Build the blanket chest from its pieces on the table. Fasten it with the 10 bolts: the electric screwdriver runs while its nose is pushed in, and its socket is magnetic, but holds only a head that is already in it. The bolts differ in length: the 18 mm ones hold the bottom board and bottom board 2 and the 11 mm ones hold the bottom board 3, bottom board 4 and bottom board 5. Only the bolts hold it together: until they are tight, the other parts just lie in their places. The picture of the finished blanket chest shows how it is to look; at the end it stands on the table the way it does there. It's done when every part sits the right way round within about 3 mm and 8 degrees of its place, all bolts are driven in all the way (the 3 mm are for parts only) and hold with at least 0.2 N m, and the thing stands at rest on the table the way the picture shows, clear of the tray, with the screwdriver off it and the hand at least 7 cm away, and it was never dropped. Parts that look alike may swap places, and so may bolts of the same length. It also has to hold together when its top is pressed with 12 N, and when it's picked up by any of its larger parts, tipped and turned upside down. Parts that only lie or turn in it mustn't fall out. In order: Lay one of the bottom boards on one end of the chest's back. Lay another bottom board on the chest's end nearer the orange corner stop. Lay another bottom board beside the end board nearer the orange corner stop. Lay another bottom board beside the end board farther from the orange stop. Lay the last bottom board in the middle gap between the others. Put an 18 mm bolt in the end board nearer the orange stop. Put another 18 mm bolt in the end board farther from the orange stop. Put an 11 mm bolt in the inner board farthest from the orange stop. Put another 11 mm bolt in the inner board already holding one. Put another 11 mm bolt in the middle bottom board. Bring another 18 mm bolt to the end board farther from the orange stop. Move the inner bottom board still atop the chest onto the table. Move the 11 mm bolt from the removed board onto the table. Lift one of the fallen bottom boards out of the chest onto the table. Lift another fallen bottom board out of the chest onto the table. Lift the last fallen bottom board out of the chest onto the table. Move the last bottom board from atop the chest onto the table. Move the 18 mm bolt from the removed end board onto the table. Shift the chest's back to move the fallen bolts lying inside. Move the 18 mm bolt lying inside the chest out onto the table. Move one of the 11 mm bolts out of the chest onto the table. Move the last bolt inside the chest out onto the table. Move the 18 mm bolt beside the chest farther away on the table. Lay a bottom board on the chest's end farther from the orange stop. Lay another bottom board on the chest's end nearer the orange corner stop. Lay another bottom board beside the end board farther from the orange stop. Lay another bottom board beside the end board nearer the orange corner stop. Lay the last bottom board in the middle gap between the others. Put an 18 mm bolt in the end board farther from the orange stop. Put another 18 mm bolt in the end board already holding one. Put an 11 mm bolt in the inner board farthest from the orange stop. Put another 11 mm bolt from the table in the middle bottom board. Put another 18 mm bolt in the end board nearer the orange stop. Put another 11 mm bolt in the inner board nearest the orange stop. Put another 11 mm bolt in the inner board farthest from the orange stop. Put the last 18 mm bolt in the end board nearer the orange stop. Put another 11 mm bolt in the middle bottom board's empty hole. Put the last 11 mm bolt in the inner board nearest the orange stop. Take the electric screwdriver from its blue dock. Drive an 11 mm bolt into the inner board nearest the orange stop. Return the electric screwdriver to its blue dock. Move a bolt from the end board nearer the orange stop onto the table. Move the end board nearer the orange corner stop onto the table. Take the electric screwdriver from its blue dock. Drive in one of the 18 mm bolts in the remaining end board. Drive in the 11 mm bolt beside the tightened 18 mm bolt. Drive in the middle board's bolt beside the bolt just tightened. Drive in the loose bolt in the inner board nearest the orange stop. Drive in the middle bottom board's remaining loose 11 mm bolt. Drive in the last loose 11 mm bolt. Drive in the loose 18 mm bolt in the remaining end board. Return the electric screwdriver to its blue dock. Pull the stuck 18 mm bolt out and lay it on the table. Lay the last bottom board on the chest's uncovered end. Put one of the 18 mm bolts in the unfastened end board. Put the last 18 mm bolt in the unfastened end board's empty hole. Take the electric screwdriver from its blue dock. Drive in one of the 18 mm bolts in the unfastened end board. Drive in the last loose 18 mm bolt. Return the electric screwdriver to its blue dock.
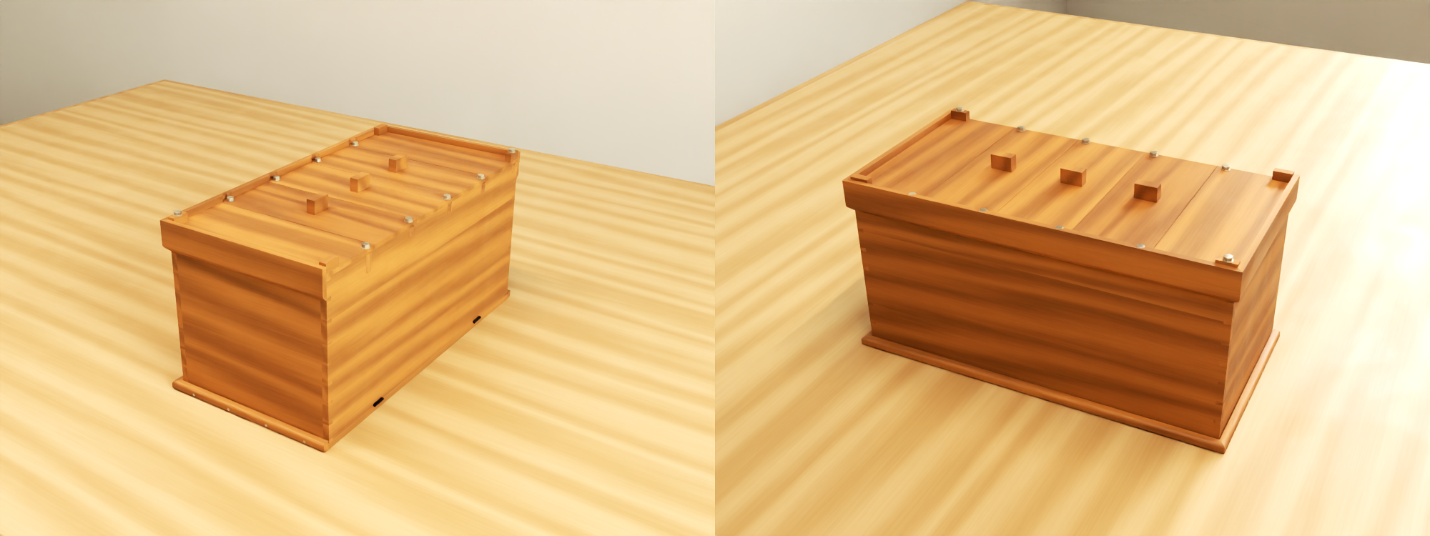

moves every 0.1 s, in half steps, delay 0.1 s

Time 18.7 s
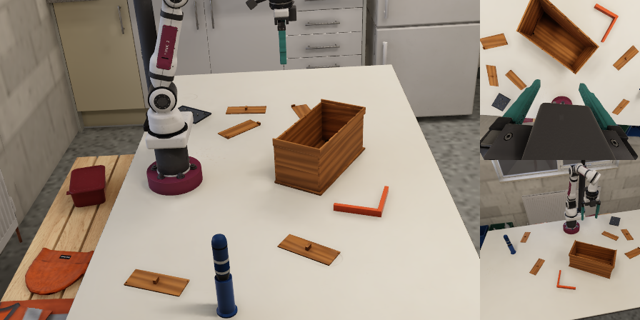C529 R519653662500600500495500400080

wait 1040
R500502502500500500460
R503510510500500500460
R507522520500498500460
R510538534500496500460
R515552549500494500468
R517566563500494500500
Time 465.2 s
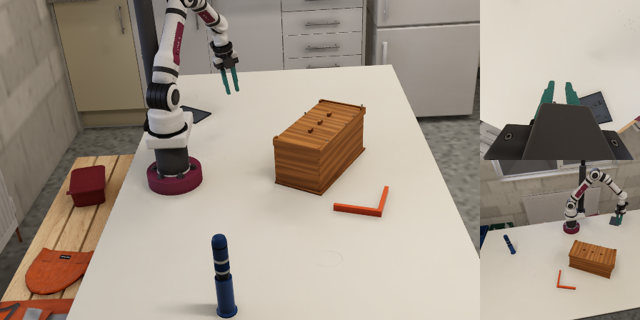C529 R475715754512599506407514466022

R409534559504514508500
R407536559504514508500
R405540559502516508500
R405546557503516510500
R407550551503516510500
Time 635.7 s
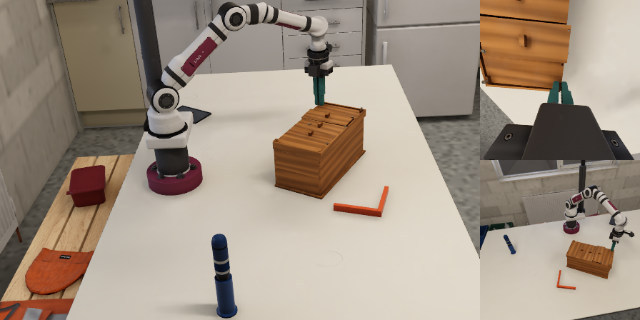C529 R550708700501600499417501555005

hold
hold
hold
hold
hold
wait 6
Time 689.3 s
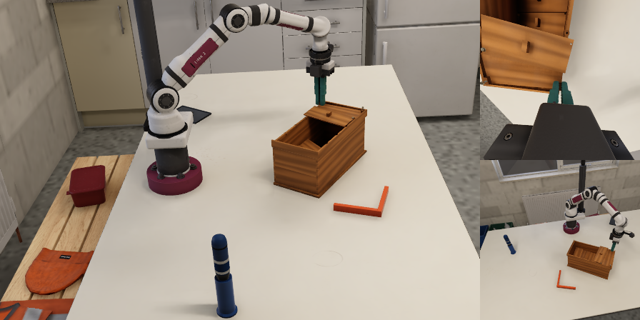C529 R550708700500600501416499554005

hold
hold
hold
hold
hold
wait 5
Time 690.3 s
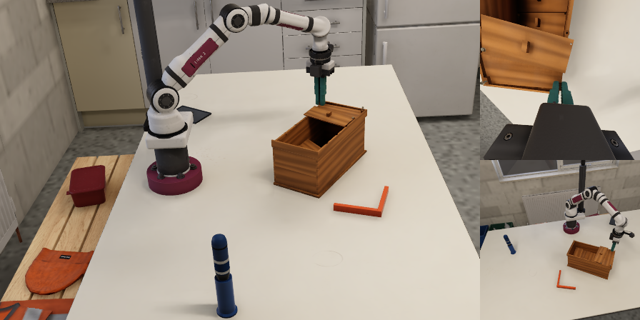C529 R550708700500600501416499554005

hold
hold
hold
hold
hold
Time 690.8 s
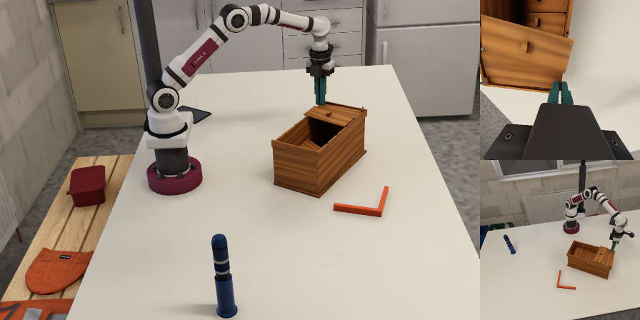C529 R550708700500600501416499554005

hold
hold
hold
hold
hold
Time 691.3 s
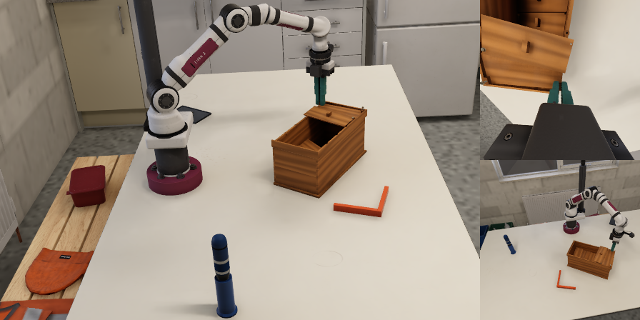C529 R550708700500600501416499554005

hold
hold
hold
hold
hold
hold
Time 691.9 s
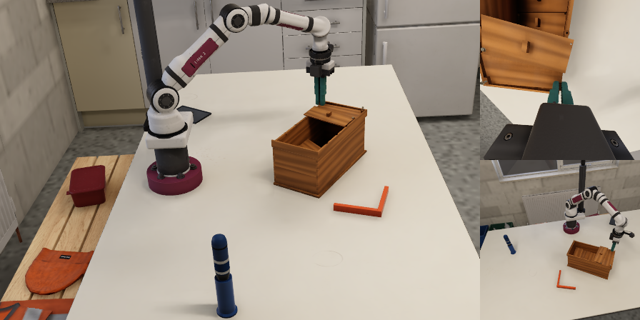C529 R550708700500600501416499554005

hold
hold
hold
hold
hold
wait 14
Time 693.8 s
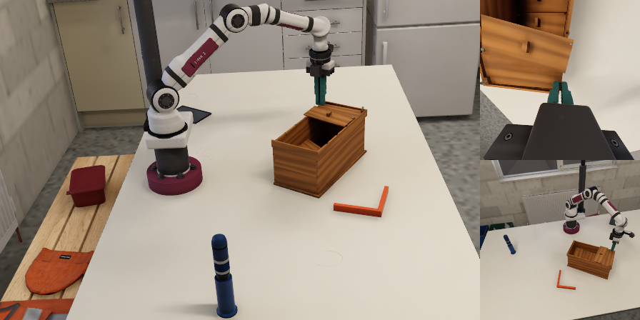C529 R550708700500600501416499554005

hold
hold
hold
hold
hold
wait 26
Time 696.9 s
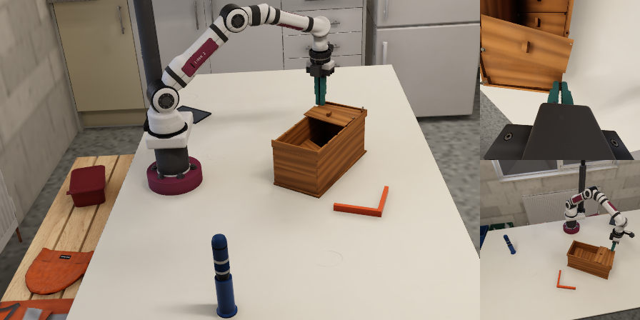C529 R550708700500600501416499554005

hold
hold
hold
hold
hold
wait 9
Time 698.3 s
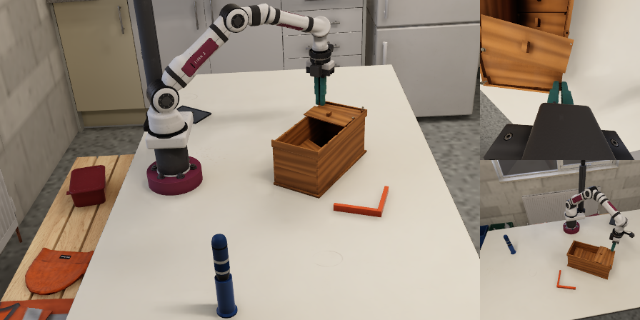C529 R550708700500600501416499554005

hold
hold
hold
hold
hold
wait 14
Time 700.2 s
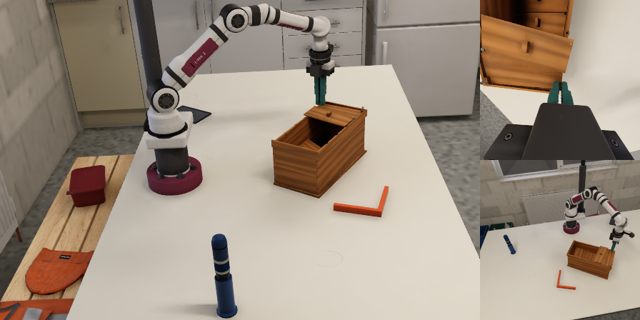C529 R550708700500600501416499554005

hold
hold
hold
hold
hold
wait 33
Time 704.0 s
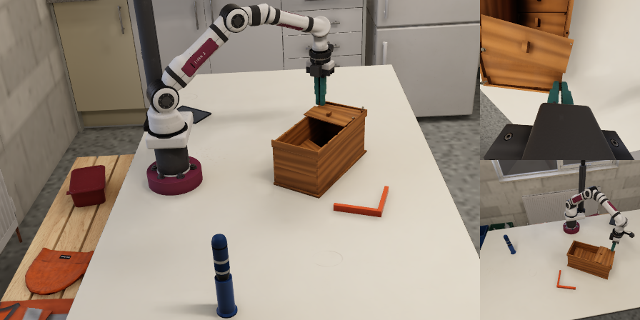C529 R550708700500600501416499554005

hold
hold
hold
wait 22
R502500500498500500509
hold
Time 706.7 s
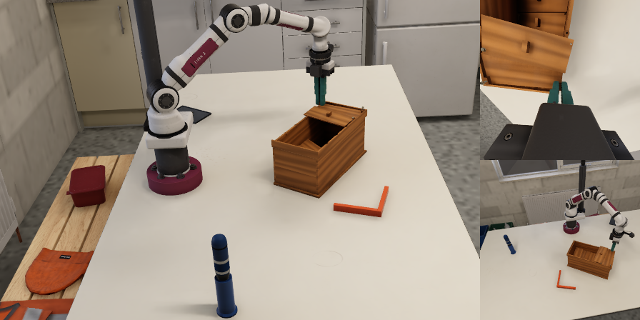C529 R550708700500600501416499554005

R500500500500500500515
R500500498500500498505
hold
R500494500500500500500
R500486500
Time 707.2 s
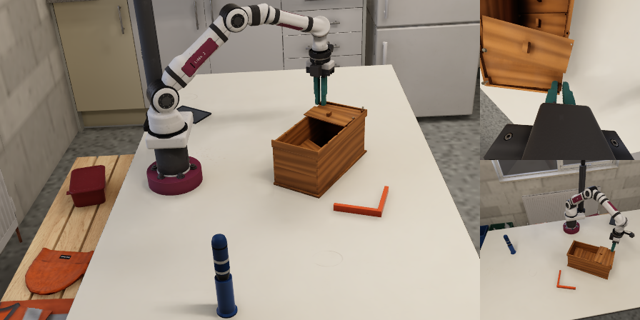C529 R550708700500600500416500554010

R500476498
R502470494500500500514
R501470486500502500500
R503474474500506500500
R506482458500508500500
